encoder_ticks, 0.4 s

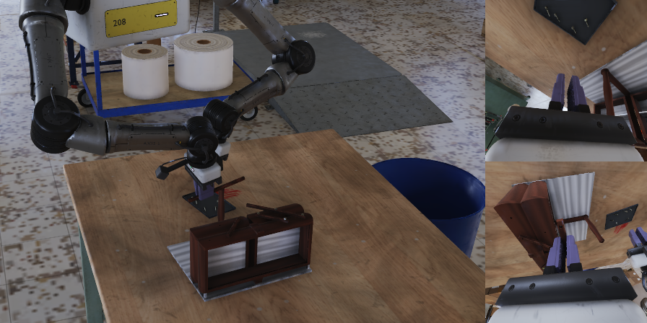R joints 54 23 -86 95 67 -76 -14, 422 -25 244, -15 17 -97, -98 7 17, 7. L joints 21 43 -83 121 36 -68 6, 195 120 159, -13 -23 -96, 93 30 -20, 10. Torso joints 583. Base. Camera 1778 -906 1174, -71 52 -46, 58 81 2
2658,2311,1071,3127,2815,1180,1883,7,2282,2542,1105,3420,2457,1269,2116,10,583,0,0,2048

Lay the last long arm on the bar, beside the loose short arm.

2709,2267,992,3027,2784,1203,1576,0,2268,2541,980,3400,2269,1220,1979,10,584,0,0,2048
